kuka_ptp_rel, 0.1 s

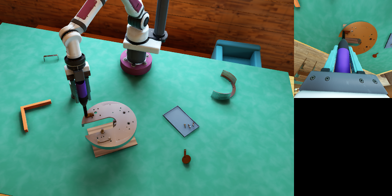R joints 20 27 85 -5 69 -76, 464 -115 232, 23 14 -96, -51 86 1, 34. Camera 1067 175 1042, -63 -6 -77, -18 98 7

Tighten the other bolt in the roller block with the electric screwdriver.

PTP_REL {A1 -0.01, A2 -0.39, A3 -0.44, A4 -0.44, A5 0.97, A6 -0.07}
GRIP(0.1)
